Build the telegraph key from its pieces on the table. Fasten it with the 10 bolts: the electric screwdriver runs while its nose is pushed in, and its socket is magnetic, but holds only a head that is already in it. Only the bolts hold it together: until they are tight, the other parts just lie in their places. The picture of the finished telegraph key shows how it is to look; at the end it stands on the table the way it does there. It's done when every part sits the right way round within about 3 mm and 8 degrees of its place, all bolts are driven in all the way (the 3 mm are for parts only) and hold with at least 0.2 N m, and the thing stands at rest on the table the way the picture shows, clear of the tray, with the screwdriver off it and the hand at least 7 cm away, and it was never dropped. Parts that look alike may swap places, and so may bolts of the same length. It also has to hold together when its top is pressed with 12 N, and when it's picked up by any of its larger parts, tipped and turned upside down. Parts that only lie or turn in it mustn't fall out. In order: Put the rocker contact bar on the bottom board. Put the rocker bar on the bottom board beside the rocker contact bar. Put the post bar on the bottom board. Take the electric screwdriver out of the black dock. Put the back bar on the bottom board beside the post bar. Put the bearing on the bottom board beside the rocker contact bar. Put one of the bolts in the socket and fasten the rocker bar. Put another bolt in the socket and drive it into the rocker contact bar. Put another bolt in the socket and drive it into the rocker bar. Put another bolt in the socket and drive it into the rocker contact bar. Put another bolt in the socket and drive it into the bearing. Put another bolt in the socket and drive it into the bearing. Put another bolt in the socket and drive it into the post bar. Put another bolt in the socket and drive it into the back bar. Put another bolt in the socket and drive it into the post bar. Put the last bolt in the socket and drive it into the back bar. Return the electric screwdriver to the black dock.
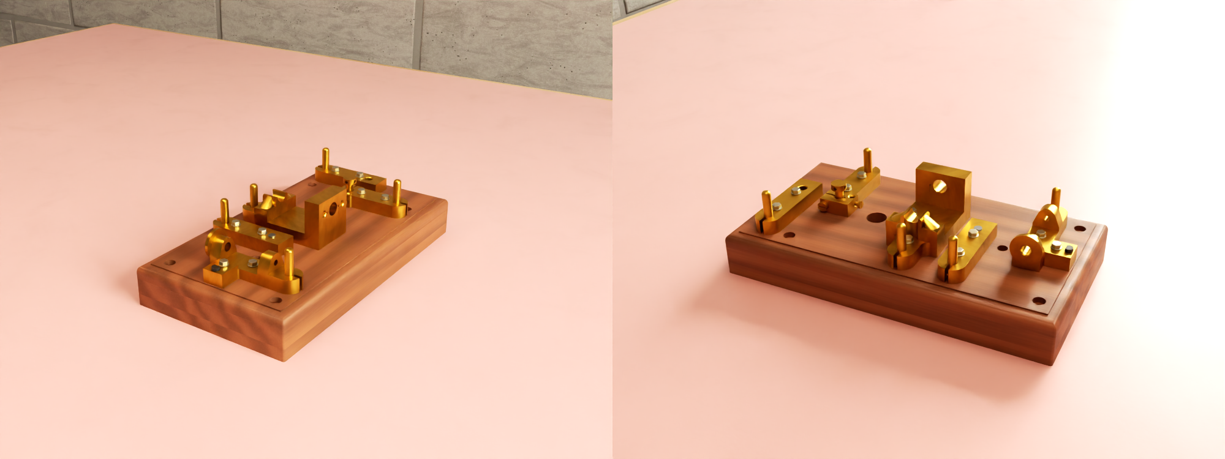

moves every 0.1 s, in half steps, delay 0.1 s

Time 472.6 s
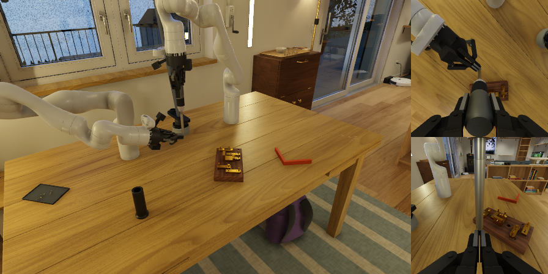C529 R471626489579527555558497418001e337569445 L473581491503600502515497599031e503518560

L500498500499514498500
hold
hold
hold
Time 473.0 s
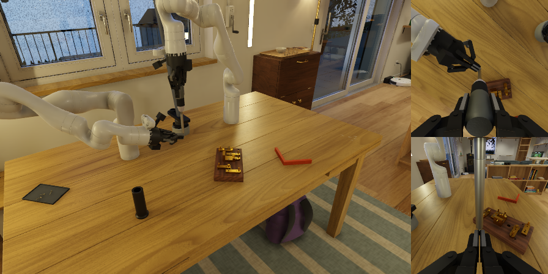C529 R471626489579527555558497418002e337569445 L473581491503600502522497597031e503518560

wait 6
R500502500500500500514
R500502500500500500504
hold
R499498498 L498498501
R495498496 L507502502
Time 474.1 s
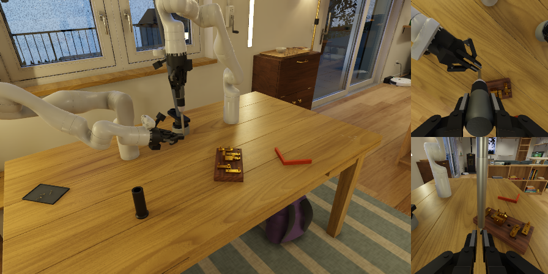C529 R471627489579527555558497418011e337569444 L473581491504600502522498597031e503518560

R488498491 L517502502
R477498487498500501500 L534504499
R465500481498500504500 L554510491e519488508
R453502478495496506500 L572520482
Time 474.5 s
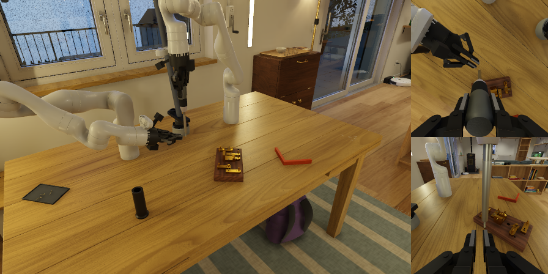C529 R468626488579528555558497418010e334568447 L477582491504600501523498597031e505516562

R444508477491494512500 L586528474
R434514477488492517500 L591534467
R426518479484490522500 L591538464
R418518480481488525500 L590540466
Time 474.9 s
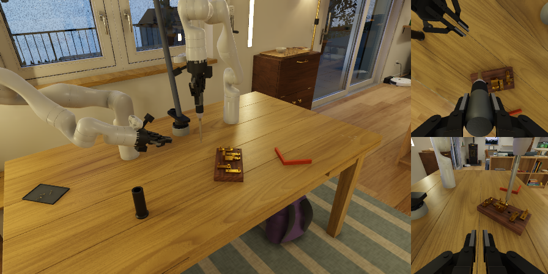C529 R456628483575537555560497420010e331558456 L494588485504600502522498597031e512515561

R417518478478486527500 L591540467
R416520477478486527500 L592538469
R415520475478488527500 L589536468
R413520476477488526500 L576538471
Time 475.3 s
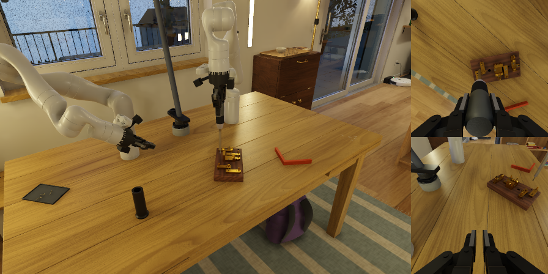C529 R439632479562558554567497426010e333541468 L514596478504600502522497597031e520516555

R413520479477486526500e526436550 L557536479e514514479
R413522479477486526500 L535538486
R412522475476486524500 L515538493
R410520472474488525500 L506540498
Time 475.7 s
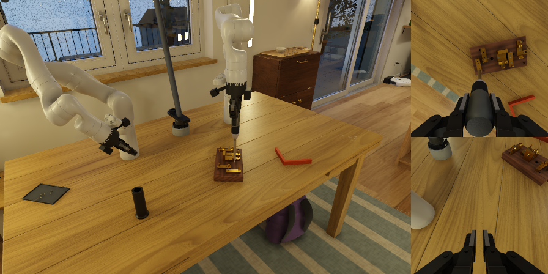C529 R420637474545576547574498433010e337529479 L527605473504600502522498597031e524519551

R410518466473488524500 L502534499
R409518462473488524500 L502522499
R406518454473488524500 L503510500
R403516446473486521500 L503504498
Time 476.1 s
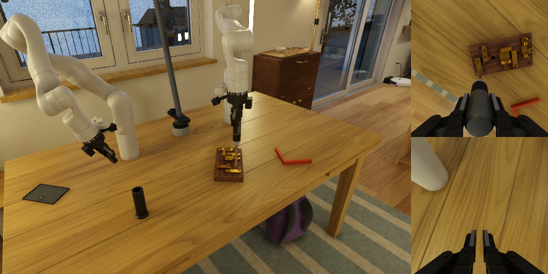C529 R401642467528590535580498440010e340521489 L528612473504600502522497597031e524520549

R399518442472486519500 L502500499
R398518447472486519500
R404516461473484518500
R410514479478478514500
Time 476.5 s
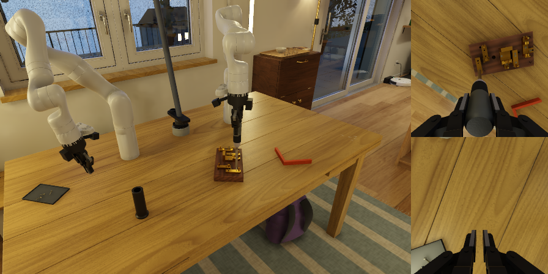C529 R379646456513598518586499448010e340518497 L528613472504600502522498597031e525520549

R419514500483468511500
R424516513489460506500e456522557
R425516515494454502500e426552558
R423518509497452502500e408578554
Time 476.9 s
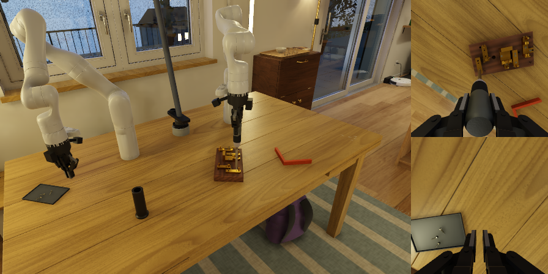C529 R361649455503600508595500469010e335520507 L528613472504600501522498597031e525520549

R423520499498452501500e405596544
R425524492498456501500e419594530
R435526487500462503500
R450532488500470503500
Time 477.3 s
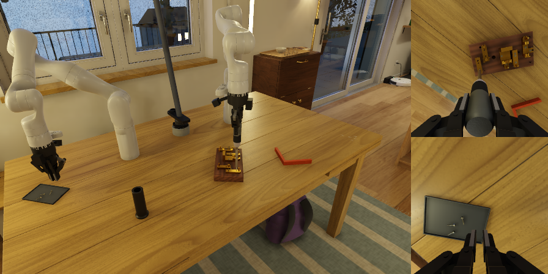C529 R344653455500600506600499503010e315538518 L528613472504600501522498597031e525520549

R468536492501482504500
R485536497501492504500
R496530495
R500522500
